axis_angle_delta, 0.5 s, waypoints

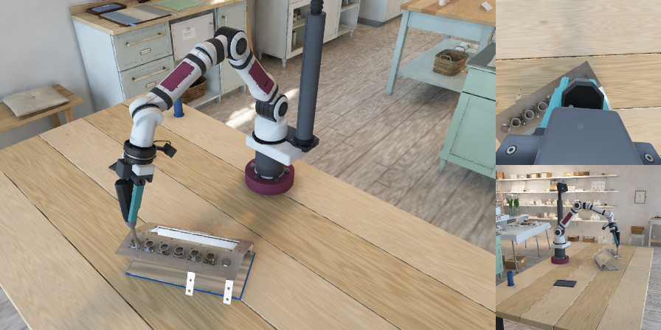R 537 21 227, 35 -3 -94, -13 -99 -1, 28. Camera 838 678 850, -59 -55 -59, -68 73 0

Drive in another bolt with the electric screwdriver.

position: -0.1 -0.1 -0.4; rotation: -0.27 0.96 0.04 0.8; gripper: 0.0
